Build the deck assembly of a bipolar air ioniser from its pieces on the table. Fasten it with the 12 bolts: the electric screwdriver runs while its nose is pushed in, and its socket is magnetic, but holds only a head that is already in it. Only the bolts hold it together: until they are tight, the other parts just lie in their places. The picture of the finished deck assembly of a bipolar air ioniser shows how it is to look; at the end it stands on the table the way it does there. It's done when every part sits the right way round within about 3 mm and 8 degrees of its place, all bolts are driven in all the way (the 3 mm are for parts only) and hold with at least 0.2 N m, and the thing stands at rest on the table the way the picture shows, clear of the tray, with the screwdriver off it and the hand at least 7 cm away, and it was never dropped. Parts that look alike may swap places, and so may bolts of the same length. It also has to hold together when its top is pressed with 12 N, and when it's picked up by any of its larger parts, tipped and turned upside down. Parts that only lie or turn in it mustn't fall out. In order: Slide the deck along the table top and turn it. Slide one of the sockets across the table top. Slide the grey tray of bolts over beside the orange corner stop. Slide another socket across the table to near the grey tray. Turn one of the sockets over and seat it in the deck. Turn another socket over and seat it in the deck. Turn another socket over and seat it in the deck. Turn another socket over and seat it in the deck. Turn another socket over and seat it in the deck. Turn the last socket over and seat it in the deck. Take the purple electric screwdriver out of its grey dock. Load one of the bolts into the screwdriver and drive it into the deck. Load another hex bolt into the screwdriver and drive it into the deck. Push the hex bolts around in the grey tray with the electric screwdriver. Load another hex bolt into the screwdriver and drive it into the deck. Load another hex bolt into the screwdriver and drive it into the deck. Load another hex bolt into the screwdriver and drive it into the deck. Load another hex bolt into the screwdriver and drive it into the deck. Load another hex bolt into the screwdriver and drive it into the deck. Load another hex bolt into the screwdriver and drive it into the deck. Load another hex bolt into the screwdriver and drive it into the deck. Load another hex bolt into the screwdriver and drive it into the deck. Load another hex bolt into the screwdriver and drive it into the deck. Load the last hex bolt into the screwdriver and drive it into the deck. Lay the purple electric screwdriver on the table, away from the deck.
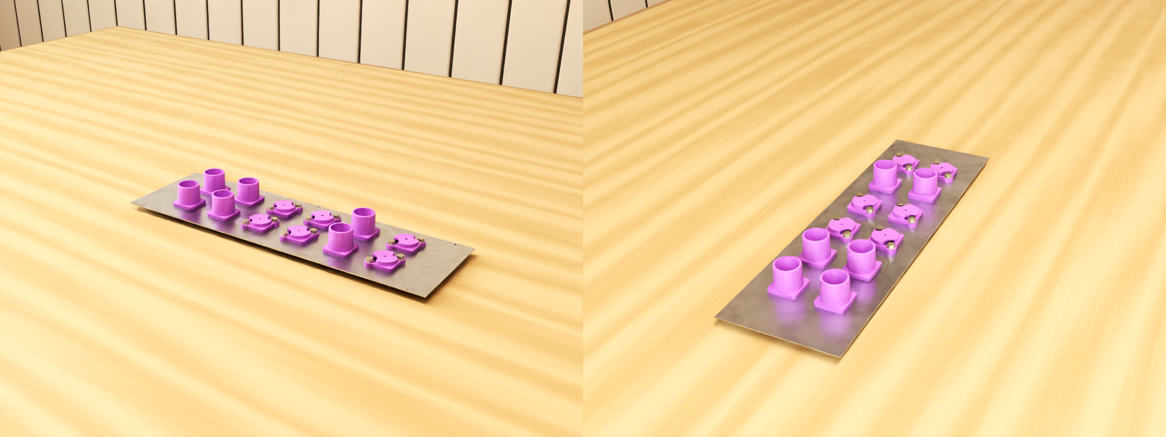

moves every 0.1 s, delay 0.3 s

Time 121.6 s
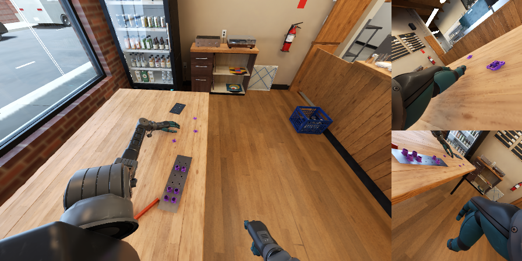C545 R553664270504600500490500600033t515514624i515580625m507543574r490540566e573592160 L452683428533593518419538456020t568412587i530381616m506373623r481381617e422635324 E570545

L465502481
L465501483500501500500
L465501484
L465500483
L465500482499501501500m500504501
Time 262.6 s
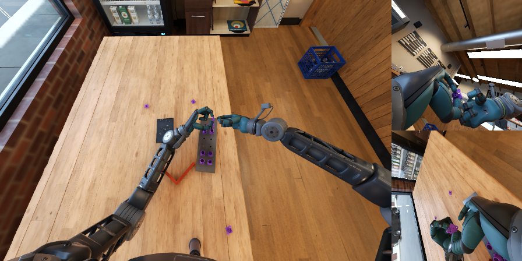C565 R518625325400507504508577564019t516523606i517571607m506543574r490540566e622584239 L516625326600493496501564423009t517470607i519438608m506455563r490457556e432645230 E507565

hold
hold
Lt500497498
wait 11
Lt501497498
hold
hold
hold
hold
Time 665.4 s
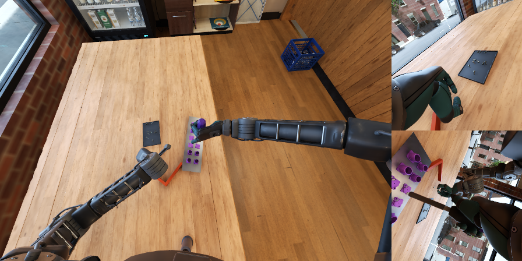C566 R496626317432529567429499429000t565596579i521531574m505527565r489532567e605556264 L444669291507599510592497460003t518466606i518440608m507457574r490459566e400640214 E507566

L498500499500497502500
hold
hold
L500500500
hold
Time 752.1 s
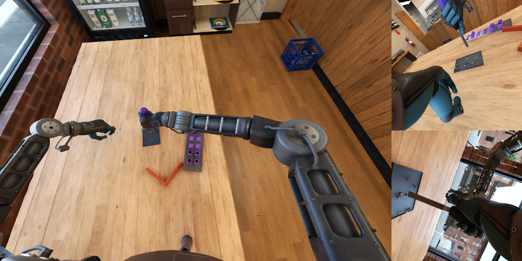C565 R436631336446530579418499443000t565596579i521530573m505527564r489531566e559584278 L389657316500600500421500439003t518466607i518440608m506457574r490460566e360601215 E507566

R496516502
R501511501
R501504500
hold
hold
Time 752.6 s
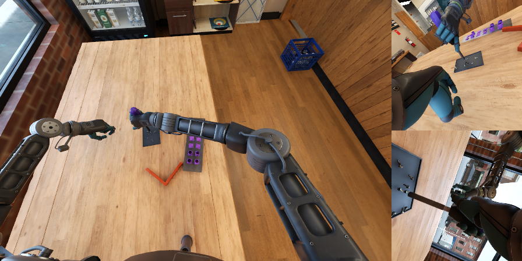C565 R428639339448529581416499446000t565596579i521530573m505527564r489531566e548590276 L389657316500600500421500439003t518466607i518440608m506457574r490460566e360601215 E507566

hold
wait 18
R500500500
R499502500
R499505500499500500500
R499505500
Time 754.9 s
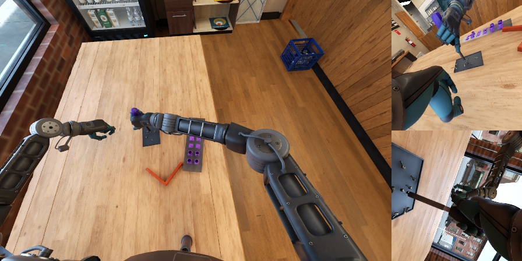C565 R428639339449529581416499446000t565596579i521530573m505527564r489531566e548590276 L389657316500600500421500439003t518466607i518440608m506457574r490460566e360601215 E507566

R498504499e499506498
R499502499
hold
hold
hold
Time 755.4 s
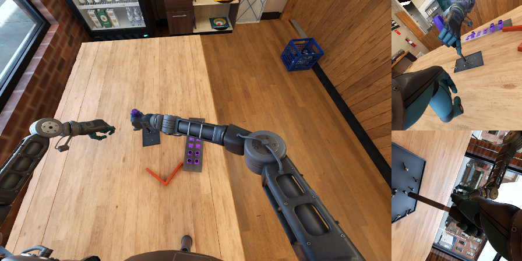C565 R428641339448530580416499446000t565596579i521530573m505527564r489531566e547592275 L389657316500600500421500439003t518466607i518440608m506457574r490460566e360601215 E507566

hold
R500501500
R500502500
R500502500
R500502500
R500502500
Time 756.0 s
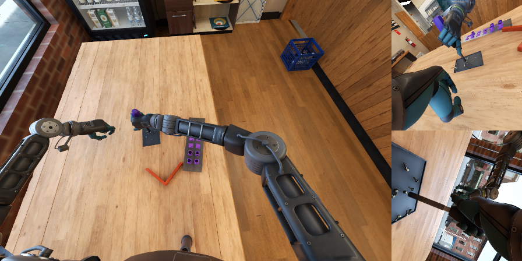C565 R428641339448530580416499446000t565596579i521530573m505527564r489531566e547592275 L389657316500600500421500439003t518466607i518440608m506457574r490460566e360601215 E507566

R500502500
hold
R500499500
hold
hold
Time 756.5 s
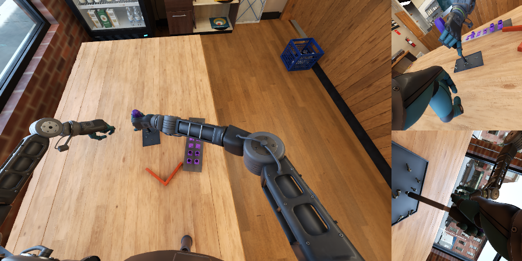C565 R428642339448530580416499446000t565596579i521530573m505527564r488531566e546592275 L389657316500600500421500439003t518466607i518440608m506457574r490460566e360601215 E507566

hold
hold
hold
hold
R501499502
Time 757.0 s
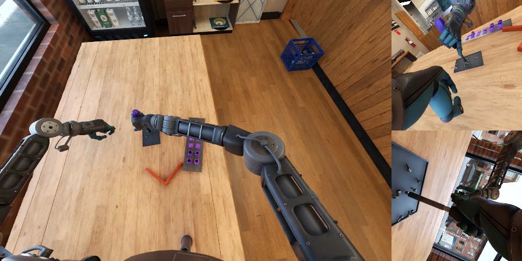C565 R428642339448530580416499446000t565596579i521530573m505527564r489531566e546592275 L389657316500600500421500439003t518466607i518440608m506457574r490460566e360601215 E507566

R504499507
R506499511
R508499513e499495501
R509500513
R509500513
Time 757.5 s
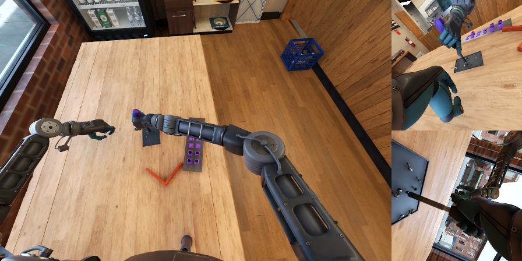C565 R429642342448529580416499446000t565596579i521530573m505527564r489531566e546590275 L389657316500600500421500439003t518466607i518440608m506457574r490460566e360601215 E507566

R507498512
R506496511
R505492508
R502487503e506494503
R501486500
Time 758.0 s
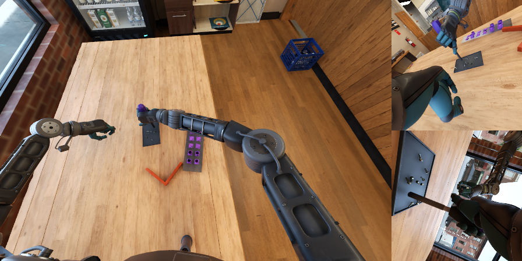C565 R433642348448530580416499446000t565596579i521530573m505527564r489531566e545588276 L389657316500600500421500439003t518466607i518440608m506457574r490460566e360601215 E507566

R500491499
hold
hold
hold
hold
